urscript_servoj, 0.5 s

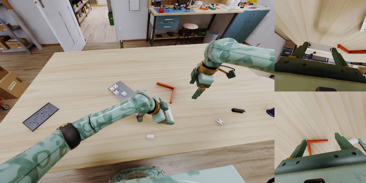R joints 102 66 -96 109 120 -102 5, 473 -340 131, 0 0 -100, -94 34 0, 95. L joints 53 2 -70 97 70 -74 9, 383 -193 57, 1 -71 -71, 100 1 0, 81. Torso joints 252. Base. Camera 179 -9 520, 62 -8 -78, -12 -99 0
servoj([1.7767, 1.1547, -1.6747, 1.9110, 2.0939, -1.7807, 0.0909]) # right
rq_move(36) # right
servoj([0.9213, 0.0362, -1.2242, 1.6985, 1.2293, -1.2907, 0.1556]) # left
rq_move(68) # left
set_torso([0.252])
set_base([0.000, 0.000, 0.0000])

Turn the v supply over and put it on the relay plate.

servoj([0.9450, 0.0351, -1.2259, 1.6930, 1.2705, -1.3149, 0.1477]) # left
rq_move(92) # left
set_base([0.000, 0.000, -0.0001])
